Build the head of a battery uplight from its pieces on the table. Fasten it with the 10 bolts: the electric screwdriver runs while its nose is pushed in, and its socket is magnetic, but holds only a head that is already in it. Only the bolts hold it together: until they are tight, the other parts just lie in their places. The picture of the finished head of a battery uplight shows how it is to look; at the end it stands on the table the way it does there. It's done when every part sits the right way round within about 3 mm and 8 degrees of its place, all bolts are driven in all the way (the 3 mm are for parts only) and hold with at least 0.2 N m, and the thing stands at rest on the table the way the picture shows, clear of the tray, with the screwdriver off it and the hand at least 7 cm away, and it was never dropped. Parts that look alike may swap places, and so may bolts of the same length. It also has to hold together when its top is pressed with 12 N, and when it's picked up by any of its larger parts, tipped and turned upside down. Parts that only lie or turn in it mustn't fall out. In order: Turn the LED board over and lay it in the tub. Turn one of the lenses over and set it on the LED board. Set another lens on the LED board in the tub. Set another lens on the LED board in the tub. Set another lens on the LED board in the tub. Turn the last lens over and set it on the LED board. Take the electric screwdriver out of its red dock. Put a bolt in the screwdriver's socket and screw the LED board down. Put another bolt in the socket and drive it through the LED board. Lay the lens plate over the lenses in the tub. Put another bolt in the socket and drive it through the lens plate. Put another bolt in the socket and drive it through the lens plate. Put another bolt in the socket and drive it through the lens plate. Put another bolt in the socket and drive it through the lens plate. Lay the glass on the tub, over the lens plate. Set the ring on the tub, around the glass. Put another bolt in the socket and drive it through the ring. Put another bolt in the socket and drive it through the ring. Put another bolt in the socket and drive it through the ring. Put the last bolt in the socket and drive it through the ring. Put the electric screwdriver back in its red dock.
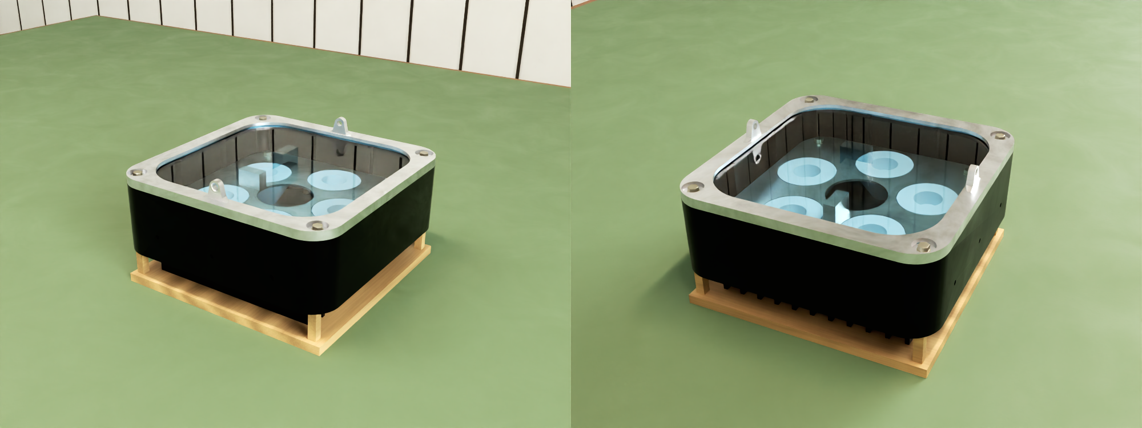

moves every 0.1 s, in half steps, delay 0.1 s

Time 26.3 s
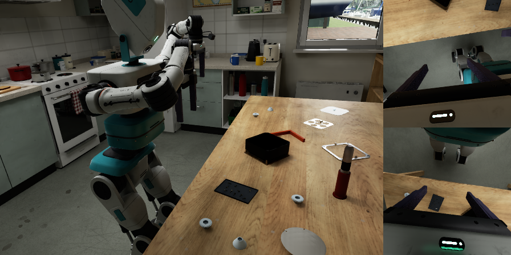C522 R492591502500600499539501592128e475549432 L505573576500600500462500408128e477520645

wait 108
R500502500 L500502500
R500514500 L500514500e500514500
R500530500 L500530500e500530500
R500542500e500542500 L500542500e500542500
R500544500e500546500 L500544500e500546500
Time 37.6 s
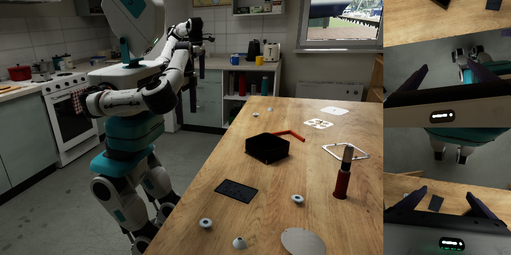C522 R492596502500600499539501592128e475555432 L505578576500600500462500408128e477525645

R500540500 L500540500e498544499
R500530500 L500530500
hold
hold
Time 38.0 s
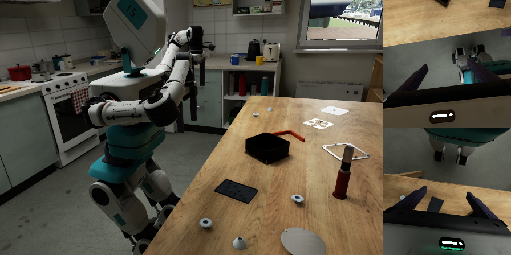C522 R492604502500600499539501592128e475561432 L505586576500600500462500408128e477531645

hold
hold
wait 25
B500500503
R503500506500498500500 L496500507500498500500 B500500515
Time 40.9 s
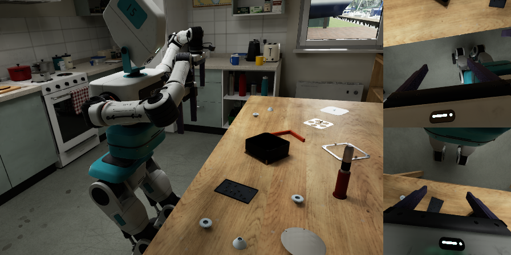C522 R492604502500600499539501592128e475561432 L505586576500600500462500408128e477531645

R507500517500494500500 L490500519500494500500 B500500531
R509500525500490500500 L484502530500490500500 B500500540
R508500523500492500500 L487500525500492500500 B500500535
R503500504500498500500 L498500504500498500500 B500500520
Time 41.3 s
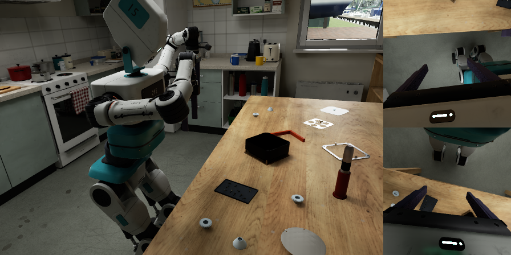C522 R495604512500600499525501597128e487561442 L498586588500600500475500403128e463537654

R495500484500506500500 L511500483502506501500 B506500505
R494500474500510500500 L517500473502510501500 B520500499
R498502478 L517500477 B536500499
R502502488502504501500 L515502490500504500500 B546500500
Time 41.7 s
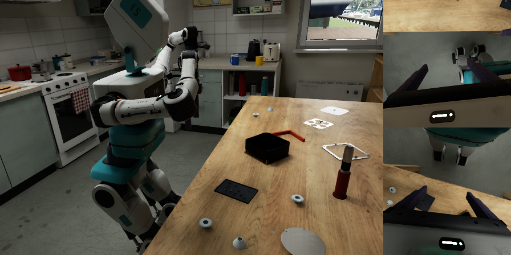C522 R500603509500600499527501596128e494561437 L504586585500600500473500404128e472532649

L506502497 B549500500
B544500501
B532500501
B515500501
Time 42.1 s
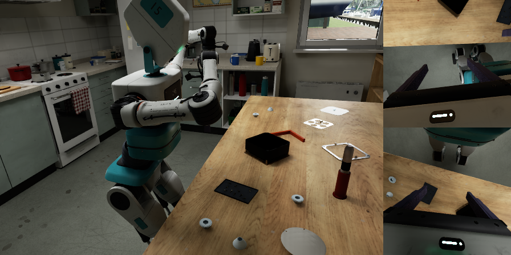C522 R520604503499600499528501596128e512562431 L525586578500600500472500404128e490531643

R495500504498498499500 L494498503500498500500 B502500508
R498498512498496499500 L486498513500496500500 B497500524
R507498524500492500500 L481500526498490499500 B498500542
R510500533500488500500 L478502533498488499500 B500500552
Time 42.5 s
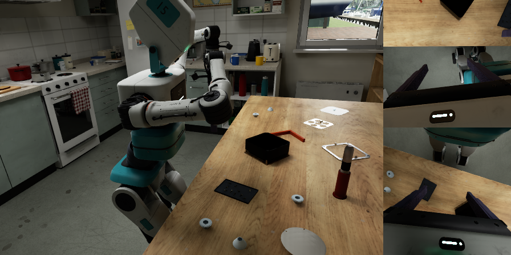C522 R522604508500600499521501598128e520561438 L522586583500600500479500402128e481535648

R507502529500490500500 L480500525500490500500 B500500553
B500500544
R499500493501502498500 L503498495502502501500 B501500528
R497500476501508498500 L522500480502508501500
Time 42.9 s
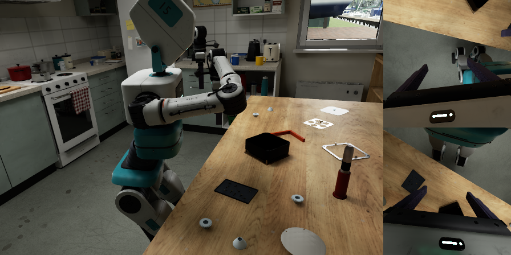C522 R524604524500600499501501600128e531561452 L509586597500600499500499400128e463539654

R497500467500512500500 L531500471502512501500
R498500470500510500500 L525500475500512500500
R498500483500506500500 L514500487
L506500497
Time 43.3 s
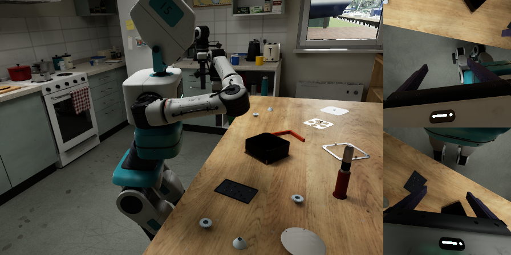C522 R524604518500600499508501600128e530562446 L514586592499600500493500400128e466532649

hold
hold
hold
hold
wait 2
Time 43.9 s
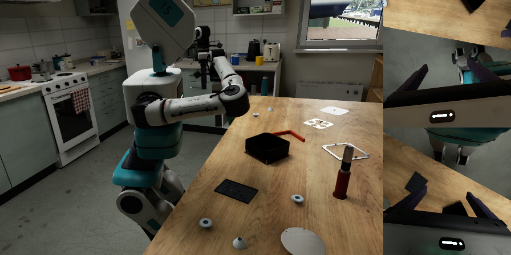C522 R524604518500600499508501600128e530562446 L514586592500600500493500400128e466532649

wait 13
R501500498
R504504488500506500500e493488483
R509508475500516500500e485476465
R516514458500528500500e475470446
R522520442500538500500e469482431
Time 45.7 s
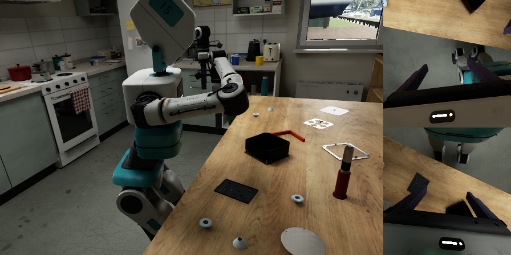C522 R526606512500600498520502598128e527557439 L514586592500600500493500400128e466532649

R527524424500548500500
R531530412502556501500
R531534408500560500500
R530534407500560500500
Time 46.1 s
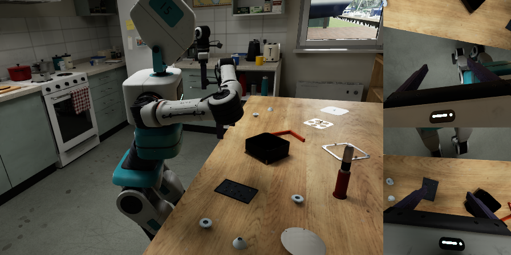C522 R533612494499600500558501582128e519561421 L514586592500600500493499400128e466532649

R531532408498558499500
R531534408497558501500
R533532409500558500500e445516446
R533532409500558500500
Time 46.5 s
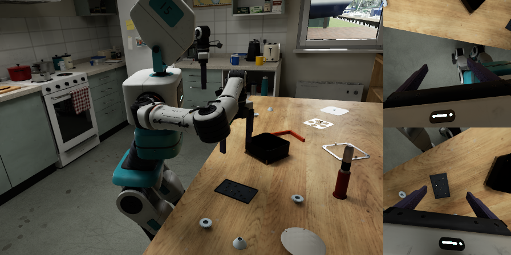C522 R540620473499600500588501548128e507566406 L514586592500600499493499400128e466532649

R533530409498560499500
R535532410498560499500
R538532409498558499500
R536530408498558499500
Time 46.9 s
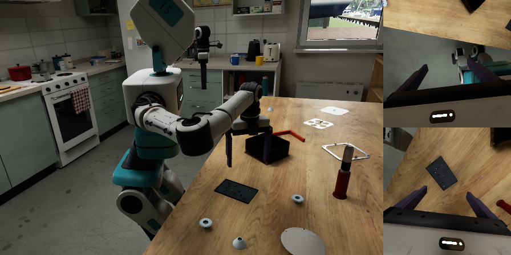C522 R548627453499600500600501504128e496570398 L514586592500600500493500400128e466532649

R533530409500558500500
R531530410500558500500
R533530409498558499500
R536530408498558499500
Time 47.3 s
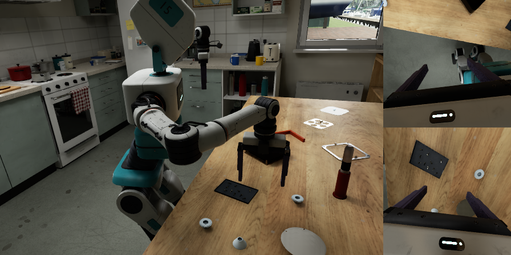C522 R555633432499600501592502460128e490573395 L514586592500600500493500400128e466532649

R535530410498558499500
R535528410498560499500
R535528410498560499500
R536532413498556499500
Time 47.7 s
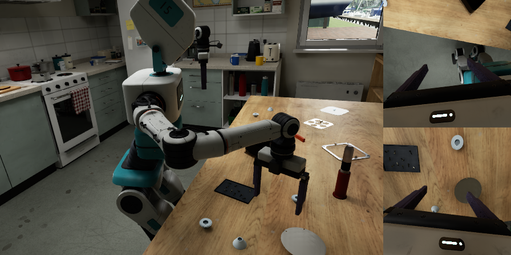C522 R563640411499600502564502423128e490576395 L514586592500600500493500400128e466532649

R531538421498550499500
R527540433498544499500
R519536451499532497500
R514532469499520497500
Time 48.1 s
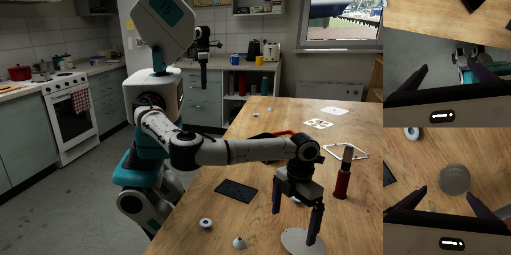C522 R568648396499600502535502407128e493578396 L514586592500600500493500400128e466532649

R508524486
R504518497498502499500
R500510500
hold
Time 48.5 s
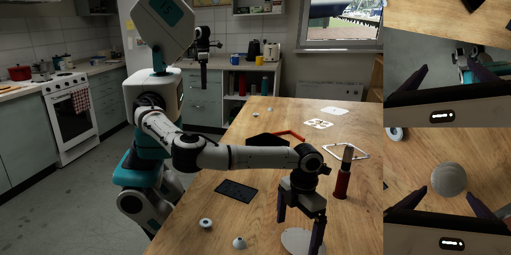C522 R569652394499600501532502405128e494580397 L514586592500600500493500400128e466532649

hold
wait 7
R503506499
R503514499
R501522498
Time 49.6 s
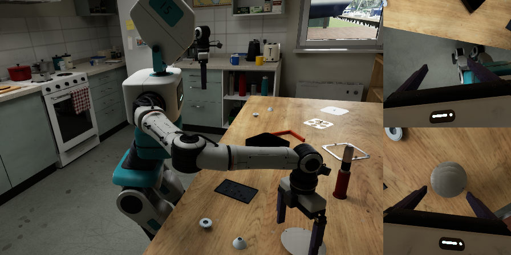C522 R569653394500600501532501405128e494580397 L514586592500600500493500400128e466531649

R501528498
R501528498
R500522500
R500514500
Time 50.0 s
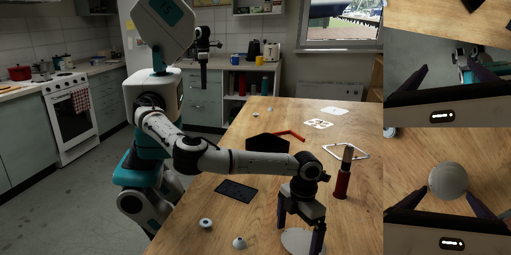C522 R569659394499600501532501405128e495582398 L514586592500600500493500400128e466531649

R500510500
hold
hold
R500500500500500500460
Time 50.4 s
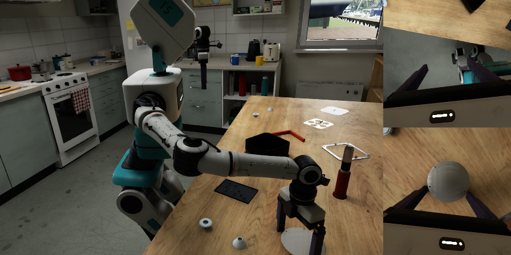C522 R569661394500600501532501405128e495583398 L514586592500600500493500400128e466532649

R500500500500500500460
R500500500500500500460
hold
R500500500500500500460
R500500500500500500490
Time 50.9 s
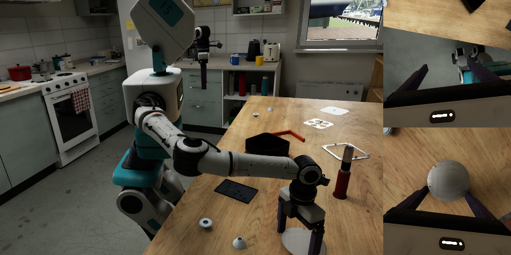C522 R569661394500600501532501405120e495583398 L514586592500600500493500400128e466532649

R500500500500500500490
R500500500500500500490
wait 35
L499502497499498502500
L499502493496492503500
L499504490495488504500
L496506486494484506500e507502499
L494506481493480510500
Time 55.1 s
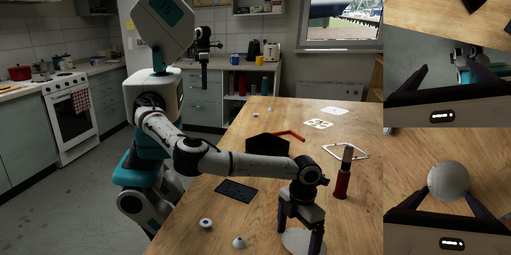C522 R569661394500600501532501405120e495583398 L514586591497600497499497400128e467531649

L494508478490476510500e511502501
L493508476491472513500e514504503
L492508473490466515500
L492508468491462518500e514502499
